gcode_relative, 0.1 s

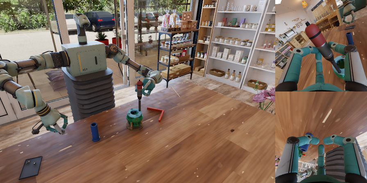R 477 -326 886, -2 34 -94, -100 2 3, 14, tips 0 -15 133, 13 7 133, -13 7 133. L 552 135 1008, 43 -90 -2, -90 -43 0, 21, tips 0 29 146, 6 -12 140, -5 -12 140. Base. Camera 1256 -400 1460, -72 52 -46, 59 81 -1

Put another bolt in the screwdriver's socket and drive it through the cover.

T1 G91 G1 X-0.9 Y-9.2 Z-1.1 A-1.5 B-1.3 C6.8 S13.6
T2 G91 G1 X-0.1 Y0.4 Z-0.5 A0.0 B0.0 C0.0 S6.2
